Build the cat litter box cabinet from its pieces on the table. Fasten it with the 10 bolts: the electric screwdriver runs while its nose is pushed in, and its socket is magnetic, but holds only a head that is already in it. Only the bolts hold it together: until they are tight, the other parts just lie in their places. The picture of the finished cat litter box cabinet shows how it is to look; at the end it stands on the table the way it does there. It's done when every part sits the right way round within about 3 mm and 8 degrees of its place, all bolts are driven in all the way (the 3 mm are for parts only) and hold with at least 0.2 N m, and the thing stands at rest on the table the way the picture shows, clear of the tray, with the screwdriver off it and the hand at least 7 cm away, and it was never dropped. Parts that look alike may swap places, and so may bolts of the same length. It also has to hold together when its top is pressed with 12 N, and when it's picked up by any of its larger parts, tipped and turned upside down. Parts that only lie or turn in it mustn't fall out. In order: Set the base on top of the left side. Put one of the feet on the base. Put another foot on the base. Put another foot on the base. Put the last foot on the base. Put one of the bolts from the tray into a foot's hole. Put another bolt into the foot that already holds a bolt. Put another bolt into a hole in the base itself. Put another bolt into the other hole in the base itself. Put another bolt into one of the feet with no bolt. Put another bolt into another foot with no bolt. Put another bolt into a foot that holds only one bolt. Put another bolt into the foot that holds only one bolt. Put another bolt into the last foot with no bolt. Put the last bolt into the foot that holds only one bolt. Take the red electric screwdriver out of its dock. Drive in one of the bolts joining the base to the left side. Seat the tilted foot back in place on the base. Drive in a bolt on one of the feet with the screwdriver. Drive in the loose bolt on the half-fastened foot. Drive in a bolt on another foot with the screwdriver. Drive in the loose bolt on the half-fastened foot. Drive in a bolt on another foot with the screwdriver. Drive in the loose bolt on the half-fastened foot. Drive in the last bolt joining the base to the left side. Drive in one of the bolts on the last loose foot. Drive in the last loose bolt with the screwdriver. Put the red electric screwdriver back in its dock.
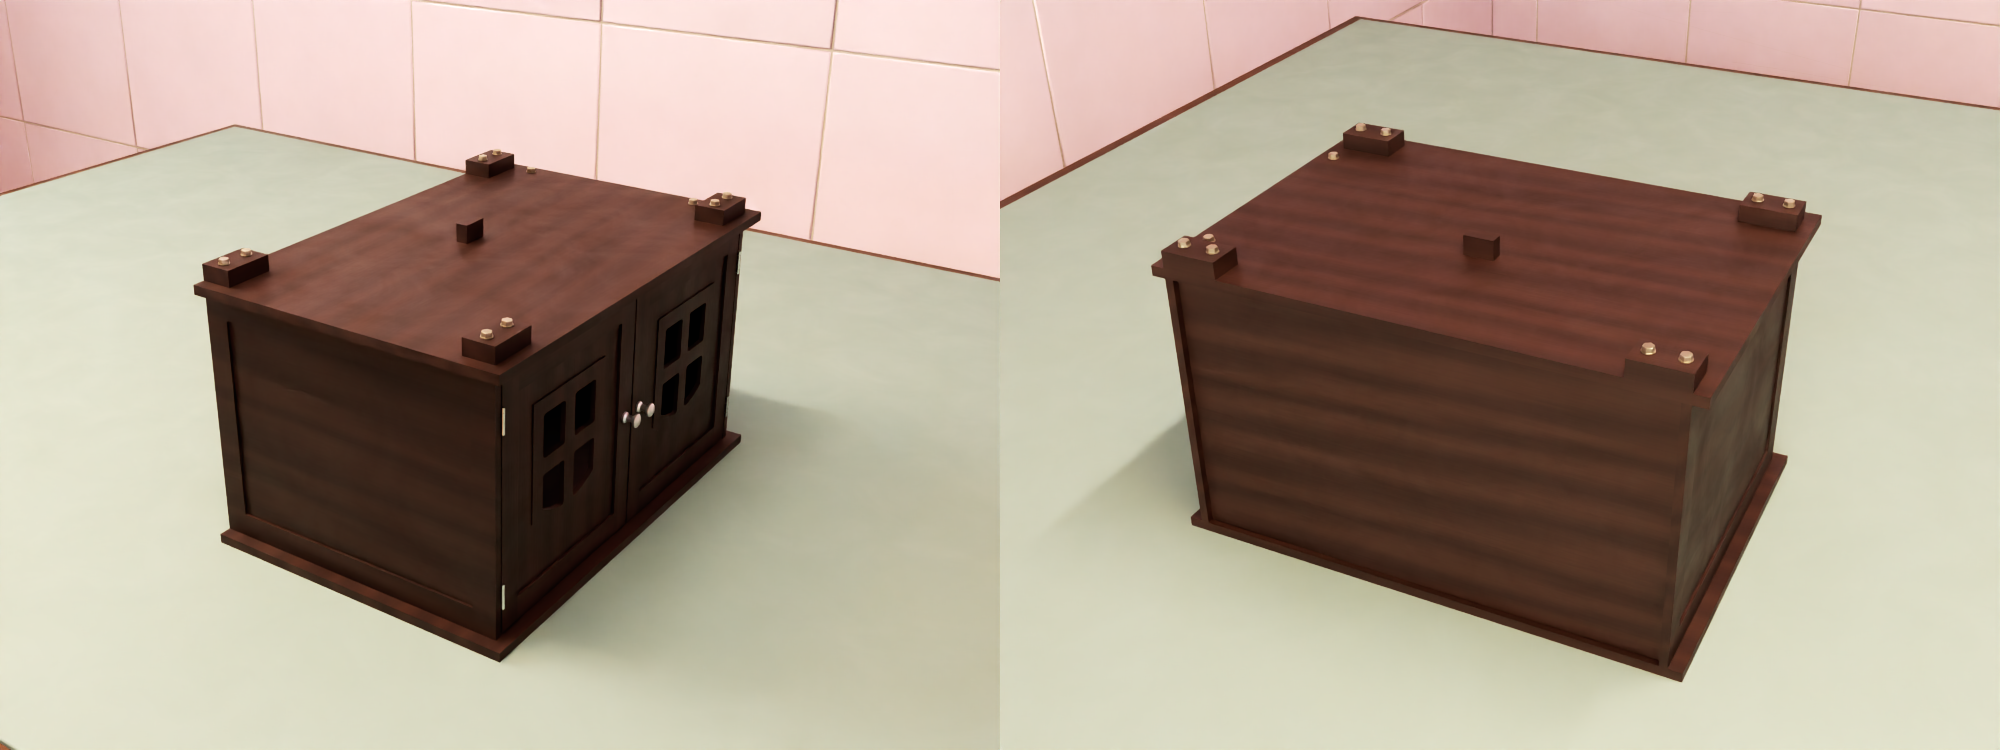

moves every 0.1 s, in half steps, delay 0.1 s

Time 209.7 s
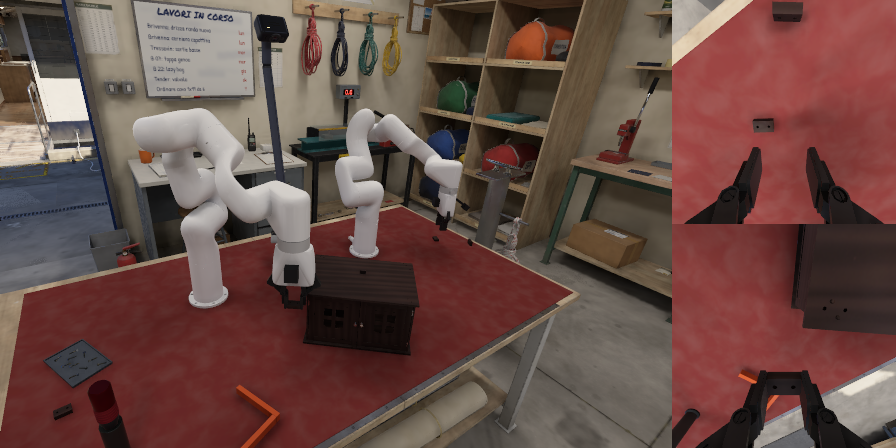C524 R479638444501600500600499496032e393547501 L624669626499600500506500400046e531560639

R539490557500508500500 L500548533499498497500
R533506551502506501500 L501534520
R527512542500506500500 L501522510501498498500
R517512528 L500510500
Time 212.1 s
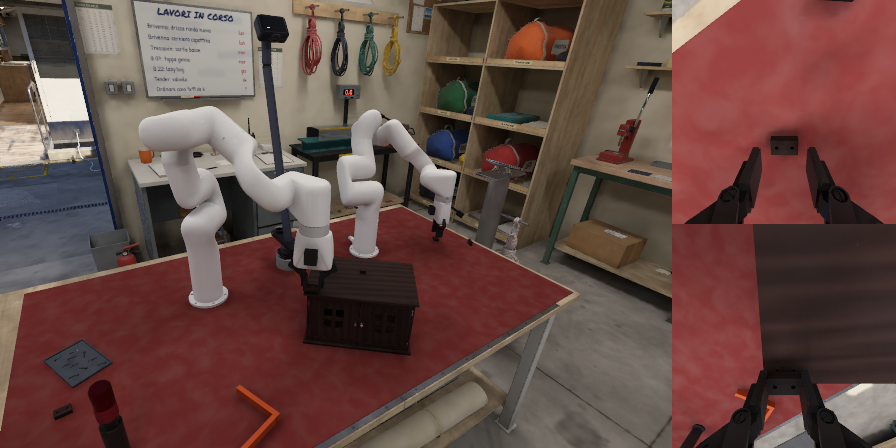C524 R488639459500600500599500490032e395547502 L623678632500600501507501400046e535561640

hold
hold
R500500500
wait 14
R500502500
R500504500
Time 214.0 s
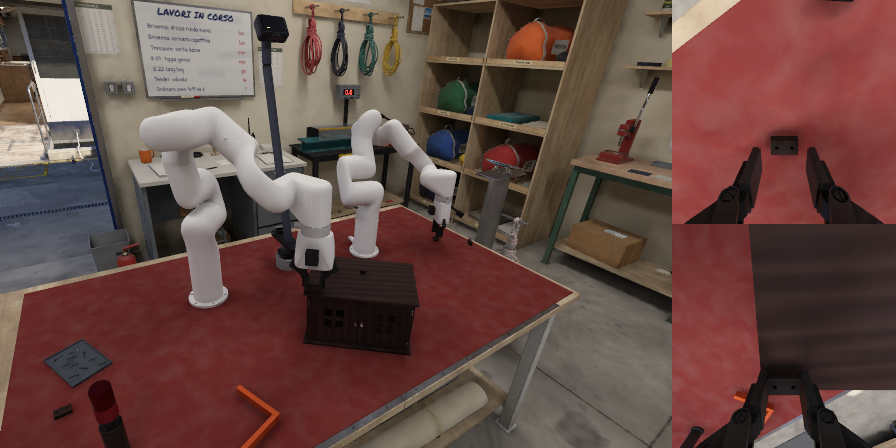C524 R489640460500600500599500490032e395547502 L623678632500600501507501400046e535561640

R499506502
R500506500
R500504500
hold
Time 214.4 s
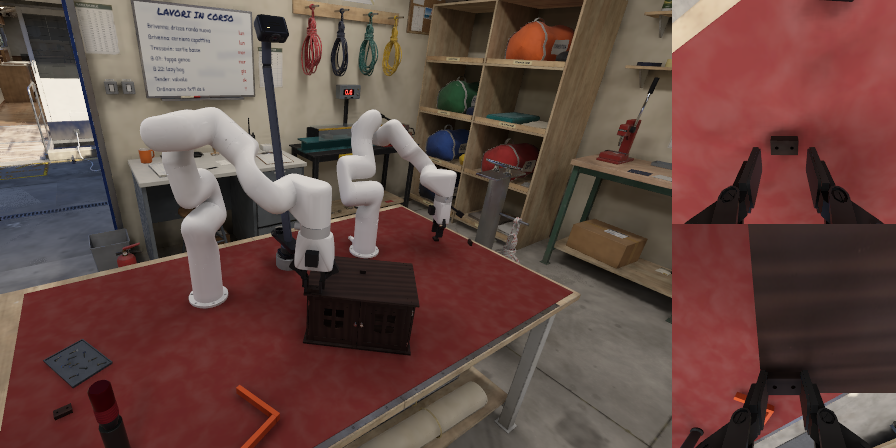C524 R489641460500600500599500490032e396547502 L623679632500600501507501400046e535561640

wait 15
R500498500
R500496500
R500494500
R500494500
hold
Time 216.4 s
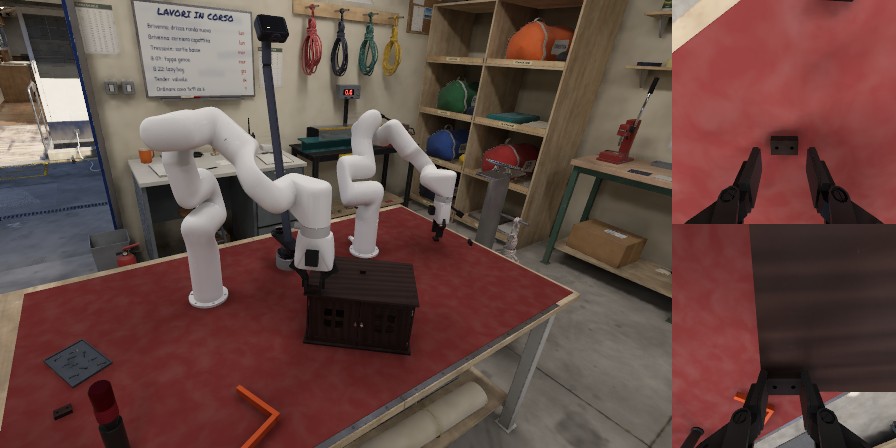C524 R489640460500600500599500490032e395547502 L623679632500600501507501400046e535561640

R502500501
R502502501
R500504500
R500506500
hold
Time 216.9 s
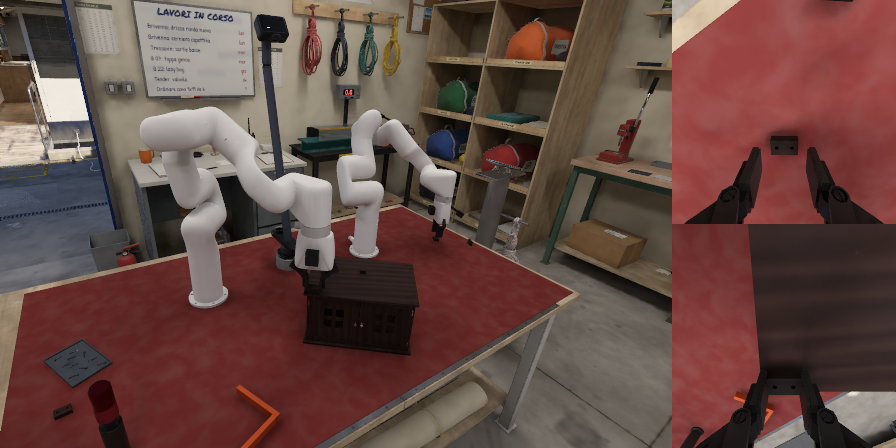C524 R489641460500600500599500490032e396547502 L623678632500600501507501400046e535561640

hold
hold
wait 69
R500500500500500500515 L500502500
R500500500500500500512 L500506500
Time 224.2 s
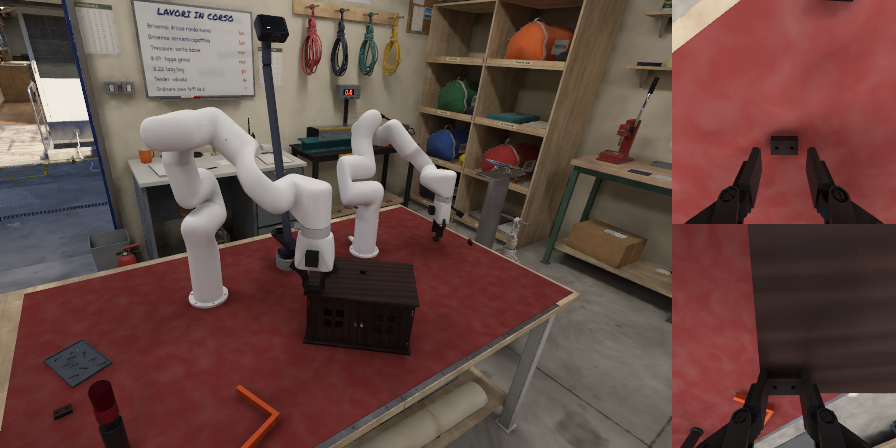C524 R489641460500600500599500490032e396547502 L623679632500600501507501400046e535561640

R500498500 L500512500
R498492499 L500520500
R496486499501502498500 L499524502
R489480495501506498500 L500522500
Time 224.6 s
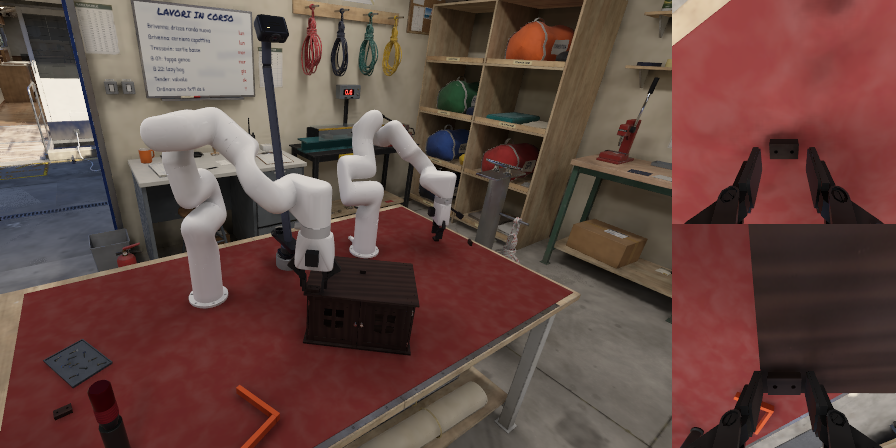C524 R489640460500600500599500490045e395547502 L623682632500600501507501400046e537561641

R474484488500512500500 L503516499
R458492480500520500500e465504498 L503510499
R438502471502530501500 L500506500500500500474
R423512461502538501500
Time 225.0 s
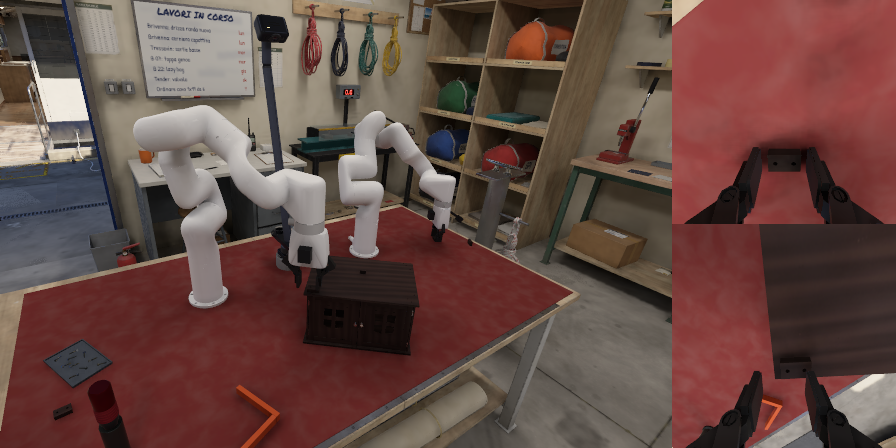C524 R484637458501600500598499482045e390548502 L623685632500600501507501400046e539562642

R412520456500544500500
R405526459500546500500
R404528460500548500500
R405528459499546502500
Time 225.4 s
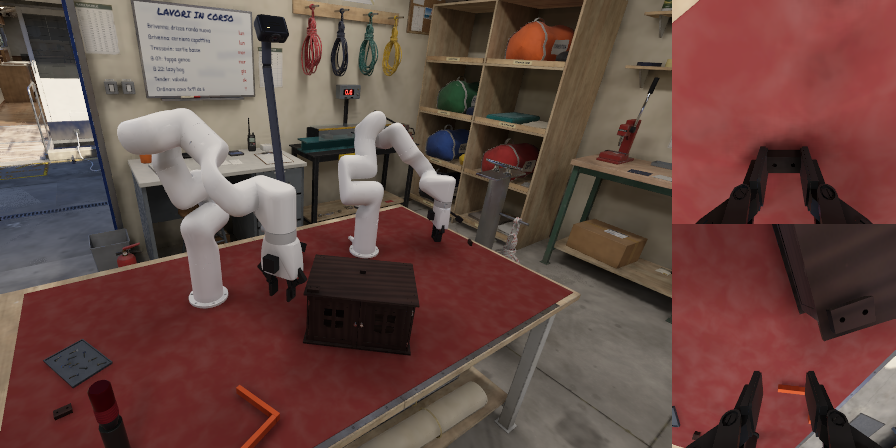C524 R464642449501600500586499450045e377550506 L623685632500600500507500400032e539562642

R407530455499546502505
R413528457500544500500
R409530456500546500500
R408528454499546502500
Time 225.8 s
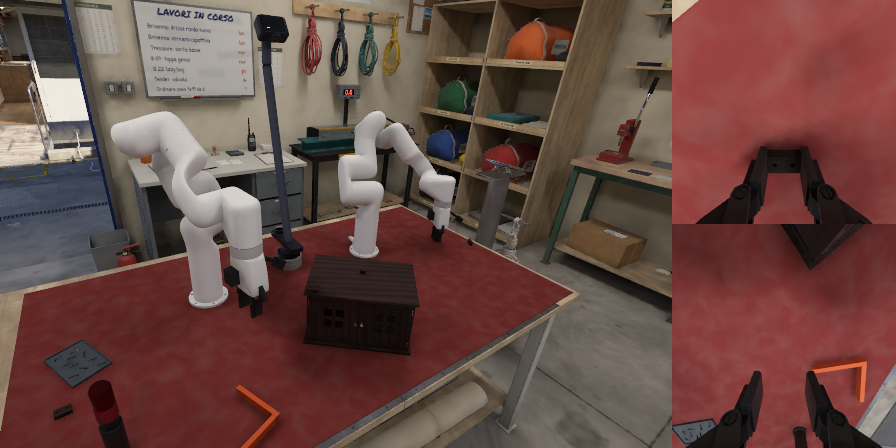C524 R444648440501600500565500424047e373552512 L623685632500600500507500400032e539562642

R408528454499544502497e498502513
R407528455499544502500
R406528454500546500500
R408526458500544500500
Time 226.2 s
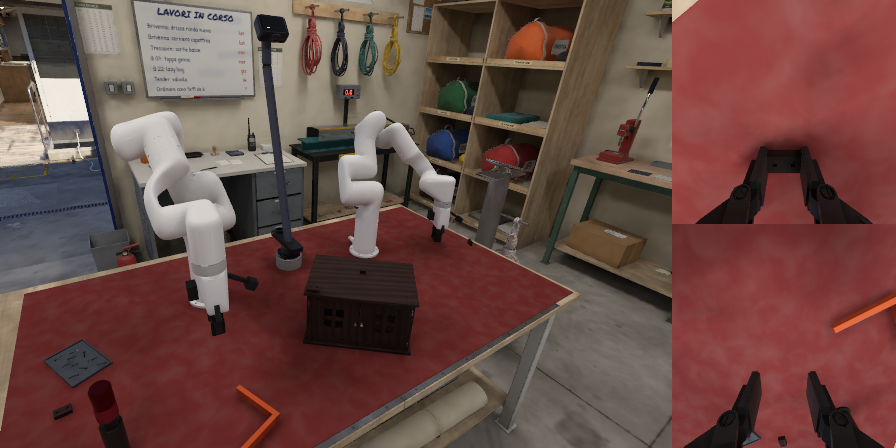C524 R428653431501600500541500409047e373552514 L623685632500600501507501400032e539562642

R406524457499544502500
R408526458499544502500
R409528456499544502500
R406528457499546502500
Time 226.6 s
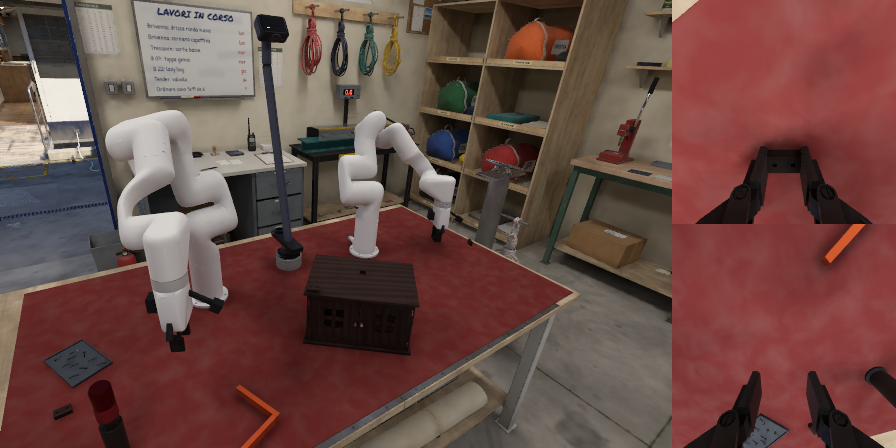C524 R406659421500600500506500400047e380550511 L623685632500600501507501400032e539562642

R411524458497546501500
R410526455498546499500
R413528454500544500500
R408528454499546502500
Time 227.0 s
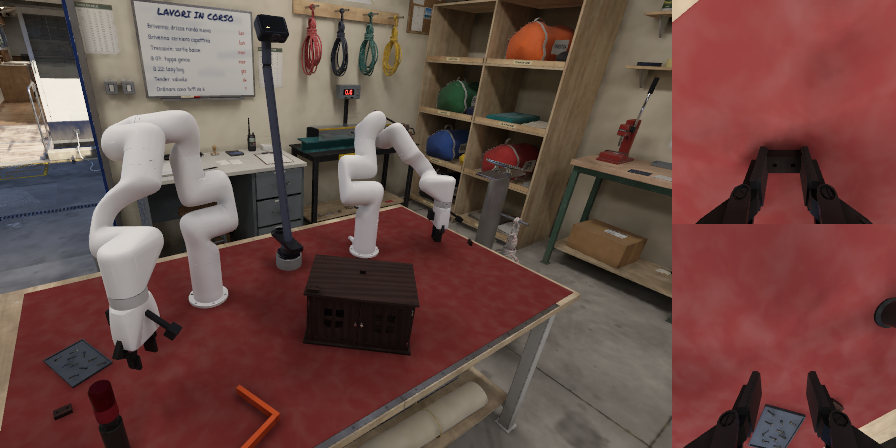C524 R387665412501600500473500404047e390548500 L623685632500600501507501400032e539562642

R406528454499548502500
R402528452499548502500
R413530454499544502500
R417534459497540501500
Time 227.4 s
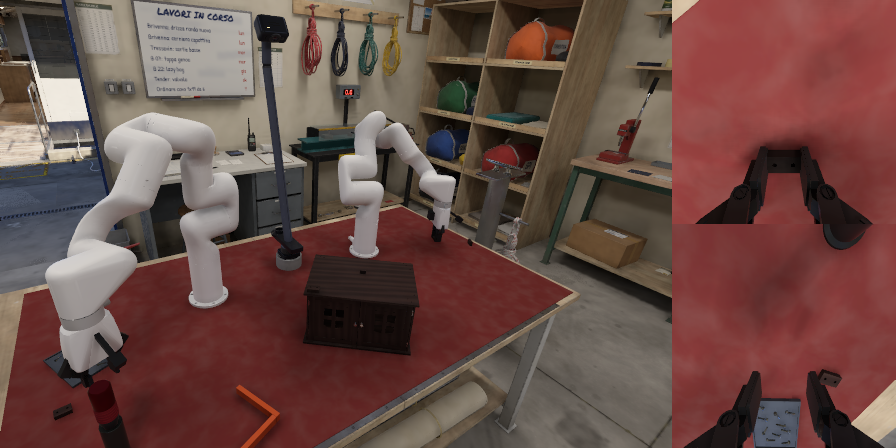C524 R367671403500600500442500418047e406552479 L623685632500600501507501400032e539562642

R429534465498534499500
R446528474500528500500
R463522480499520502500
R482514491
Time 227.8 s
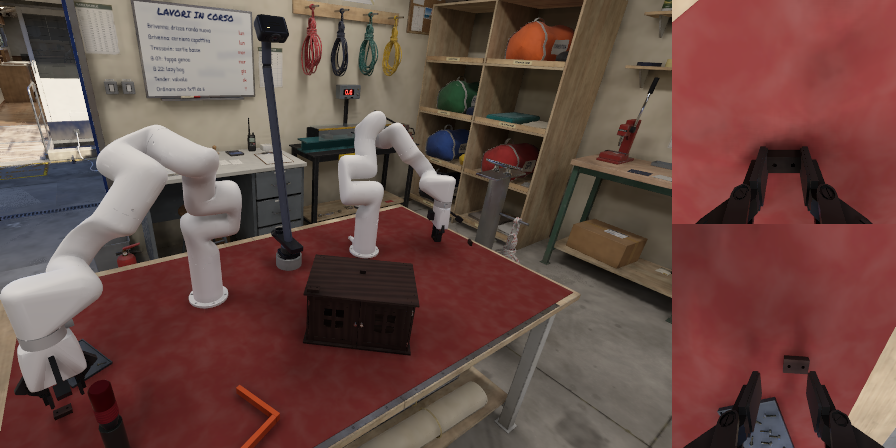C524 R353677396500600501425500434047e408560465 L623685632500600501507501400032e539562642

R492508497
R499504497498500499500
hold
hold
